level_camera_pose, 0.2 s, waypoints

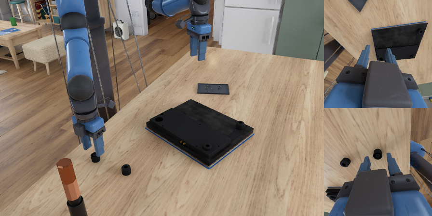R -245 586 716, 0 100 0, -82 0 57, 50. L 123 397 1030, -1 100 -2, 42 -1 -91, 46. Base. Camera 638, -2 52 85, 100 4 0
R439646429500600500418500557050 L531599508499600498542499409046 B500500500

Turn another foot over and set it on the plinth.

R439649429500600500417500556050 L531599508498600498541499409046
